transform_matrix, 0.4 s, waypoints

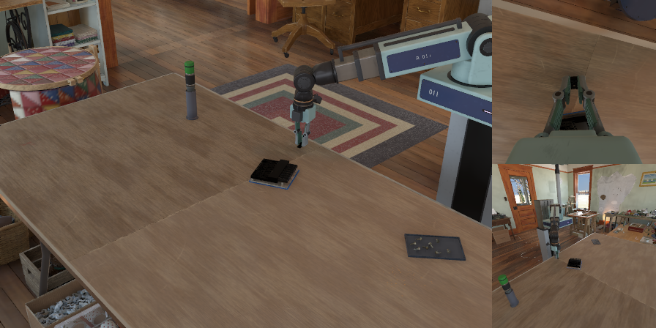R 425 -376 43, -1 0 -100, -25 97 0, 12. Base. Camera 1782 924 1040, -56 -66 -50, -76 65 -1
matrix: -0.968 -0.253 -0.005 0.425 -0.253 0.968 -0.002 -0.376 0.006 0.000 -1.000 0.043; gripper: 0.012
base: 0.000 0.000 0.000

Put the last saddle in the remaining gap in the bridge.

matrix: -0.662 -0.748 -0.041 0.482 -0.747 0.663 -0.047 -0.375 0.062 -0.001 -0.998 0.076; gripper: 0.009
base: 0.000 -0.001 0.000
